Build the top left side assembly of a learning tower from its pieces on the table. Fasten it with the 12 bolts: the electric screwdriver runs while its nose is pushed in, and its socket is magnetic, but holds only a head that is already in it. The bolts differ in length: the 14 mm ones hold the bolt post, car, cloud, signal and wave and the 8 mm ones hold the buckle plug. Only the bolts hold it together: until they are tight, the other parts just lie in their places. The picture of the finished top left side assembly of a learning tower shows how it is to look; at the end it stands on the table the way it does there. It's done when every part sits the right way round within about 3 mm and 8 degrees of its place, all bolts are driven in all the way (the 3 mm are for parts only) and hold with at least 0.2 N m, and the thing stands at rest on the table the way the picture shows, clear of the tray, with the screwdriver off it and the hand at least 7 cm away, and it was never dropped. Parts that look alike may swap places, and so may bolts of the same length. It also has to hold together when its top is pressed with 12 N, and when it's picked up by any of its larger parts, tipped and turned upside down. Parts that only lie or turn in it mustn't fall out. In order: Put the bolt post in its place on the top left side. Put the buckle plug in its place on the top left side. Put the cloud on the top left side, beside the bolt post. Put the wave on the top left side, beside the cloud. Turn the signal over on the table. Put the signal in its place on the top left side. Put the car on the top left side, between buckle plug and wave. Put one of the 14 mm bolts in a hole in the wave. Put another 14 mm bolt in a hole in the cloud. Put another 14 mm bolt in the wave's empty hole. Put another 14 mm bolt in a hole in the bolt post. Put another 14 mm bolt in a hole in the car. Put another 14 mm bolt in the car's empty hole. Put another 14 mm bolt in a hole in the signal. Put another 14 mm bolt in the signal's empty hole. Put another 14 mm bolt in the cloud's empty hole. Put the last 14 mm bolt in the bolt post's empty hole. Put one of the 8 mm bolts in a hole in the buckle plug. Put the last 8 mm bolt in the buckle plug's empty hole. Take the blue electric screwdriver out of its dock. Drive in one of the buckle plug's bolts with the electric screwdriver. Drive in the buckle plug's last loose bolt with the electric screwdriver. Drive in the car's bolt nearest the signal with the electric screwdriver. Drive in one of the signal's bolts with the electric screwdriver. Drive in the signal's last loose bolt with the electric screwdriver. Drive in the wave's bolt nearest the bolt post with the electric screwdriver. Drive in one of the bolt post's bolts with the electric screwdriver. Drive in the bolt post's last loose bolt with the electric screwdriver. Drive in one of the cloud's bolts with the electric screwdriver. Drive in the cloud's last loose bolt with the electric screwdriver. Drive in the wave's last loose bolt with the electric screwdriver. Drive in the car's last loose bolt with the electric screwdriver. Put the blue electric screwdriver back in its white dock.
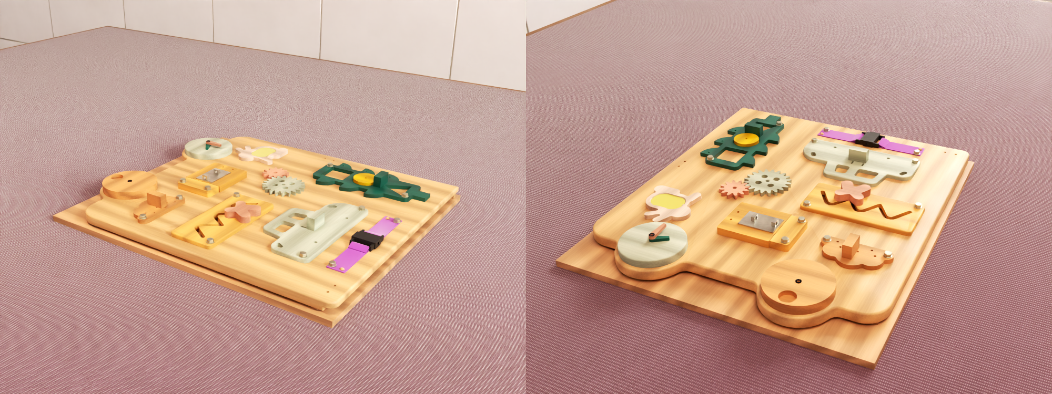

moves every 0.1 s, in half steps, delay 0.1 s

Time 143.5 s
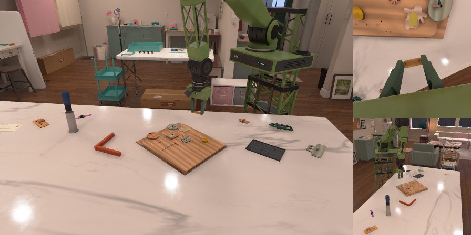C527 R527631512499600500414499550042e518453504

R457504457498510501500
R444506446498512501500
R435508440500514500500
R432510438500514500500
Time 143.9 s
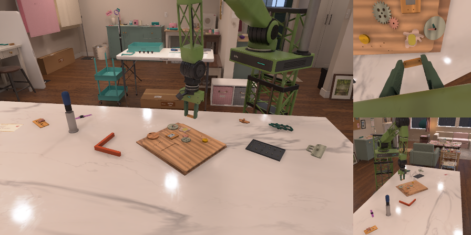C527 R515632501499600500418499558042e518454503

R430512436498514501500
R430514436498516501500
R433518436500516500500
R438522440500514500500
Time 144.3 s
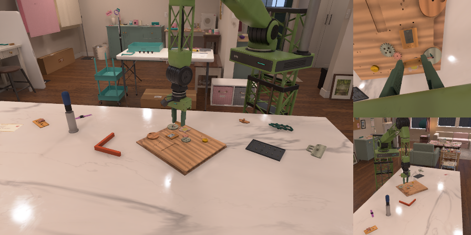C527 R500636488500600500426500567042e516459501

R445528448500512500500
R459532460500508500500
R471530471498506501500
R483522482
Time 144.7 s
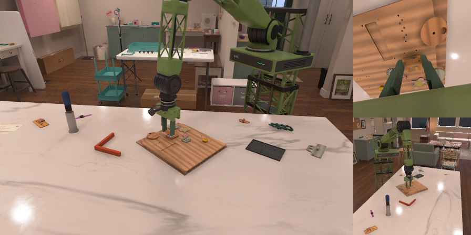C527 R491642478500600500430500572042e513467499

R492512491
hold
hold
hold
hold
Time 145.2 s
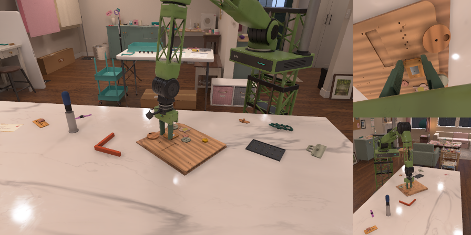C527 R490643477500600500431500572042e512469498

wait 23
R500502500
hold
R501504497502500499500
R501504497
R499504498
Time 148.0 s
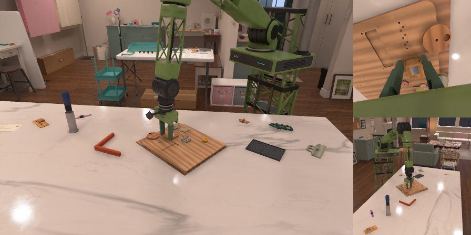C527 R490644477500600500431500572042e512469497

R500504500
R500504500
R500504500
R500504500
